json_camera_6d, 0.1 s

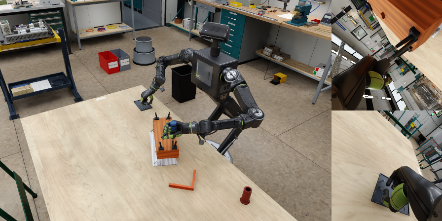R -147 -40 1977, -8 84 54, -92 15 -36, 1, tips 18 35 106, 18 59 108, 7 43 74, -10 40 66, -22 39 59. L -10 137 1344, -83 41 -37, 53 37 -77, 0, tips 16 -43 124, 17 -53 123, 6 -42 78, -10 -38 75, -23 -36 72. Base. Camera 1103, 2 -83 -56
{"right": {"position": [-0.147, -0.040, 1.977], "rotation": [0.382, 0.525, -0.760, -0.921, 0.148, -0.361], "gripper": 0.001, "thumb": [0.018, 0.035, 0.106], "index": [0.018, 0.059, 0.108], "middle": [0.007, 0.043, 0.074], "ring": [-0.010, 0.040, 0.066], "little": [-0.022, 0.039, 0.059]}, "left": {"position": [-0.010, 0.137, 1.344], "rotation": [0.180, 0.835, 0.520, 0.526, 0.365, -0.768], "gripper": 0.000, "thumb": [0.016, -0.043, 0.124], "index": [0.017, -0.053, 0.123], "middle": [0.006, -0.042, 0.078], "ring": [-0.010, -0.038, 0.075], "little": [-0.023, -0.036, 0.072]}, "base": [0.000, 0.000, 0.000]}

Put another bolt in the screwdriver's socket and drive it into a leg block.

{"right": {"position": [-0.147, -0.031, 1.981], "rotation": [0.454, 0.510, -0.731, -0.887, 0.180, -0.425], "gripper": 0.001, "thumb": [0.018, 0.035, 0.106], "index": [0.018, 0.059, 0.107], "middle": [0.007, 0.043, 0.074], "ring": [-0.010, 0.040, 0.066], "little": [-0.021, 0.040, 0.059]}, "left": {"position": [-0.013, 0.145, 1.340], "rotation": [0.218, 0.783, 0.582, 0.528, 0.407, -0.745], "gripper": 0.000, "thumb": [0.018, -0.057, 0.119], "index": [0.019, -0.041, 0.118], "middle": [0.006, -0.043, 0.074], "ring": [-0.010, -0.041, 0.066], "little": [-0.021, -0.039, 0.060]}, "base": [0.000, 0.000, 0.000]}
